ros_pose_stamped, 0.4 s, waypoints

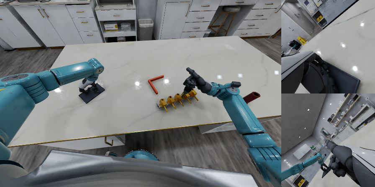R 461 -164 192, -50 87 5, 87 50 5, 0, tips 64 96 79, 22 32 66, 5 29 64. L 513 393 -1, 1 0 -100, 50 -87 0, 14, tips 17 -26 107, 17 -67 107, 6 -43 74. Base. Camera 162 7 533, 57 6 -82, 10 -100 0
right_pose: {position: {x: 0.4610, y: -0.1640, z: 0.1918}, orientation: {x: -0.331, y: -0.604, z: -0.378, w: 0.619}}
right_gripper: {position: 0.0000}
right_thumb: {thumb_x: 0.0643, thumb_y: 0.0958, thumb_z: 0.0795}
right_index: {index_x: 0.0221, index_y: 0.0320, index_z: 0.0659}
right_middle: {middle_x: 0.0051, middle_y: 0.0288, middle_z: 0.0639}
left_pose: {position: {x: 0.5133, y: 0.3935, z: -0.0012}, orientation: {x: -0.966, y: -0.258, z: -0.004, w: 0.000}}
left_gripper: {position: 0.0140}
left_thumb: {thumb_x: 0.0174, thumb_y: -0.0263, thumb_z: 0.1066}
left_index: {index_x: 0.0172, index_y: -0.0674, index_z: 0.1075}
left_middle: {middle_x: 0.0064, middle_y: -0.0433, middle_z: 0.0744}
base: {forward: 0.0000, left: 0.0000, turn_left: 0.000}

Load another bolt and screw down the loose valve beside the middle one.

right_pose: {position: {x: 0.4600, y: -0.1641, z: 0.1851}, orientation: {x: -0.331, y: -0.598, z: -0.378, w: 0.624}}
right_thumb: {thumb_x: 0.0641, thumb_y: 0.0959, thumb_z: 0.0795}
right_index: {index_x: 0.0218, index_y: 0.0358, index_z: 0.0603}
right_middle: {middle_x: 0.0053, middle_y: 0.0351, middle_z: 0.0566}
left_pose: {position: {x: 0.5139, y: 0.3930, z: -0.0023}, orientation: {x: -0.966, y: -0.257, z: -0.004, w: -0.001}}
left_gripper: {position: 0.0143}
left_thumb: {thumb_x: 0.0174, thumb_y: -0.0262, thumb_z: 0.1066}
left_index: {index_x: 0.0168, index_y: -0.0678, index_z: 0.1083}
left_middle: {middle_x: 0.0064, middle_y: -0.0432, middle_z: 0.0739}
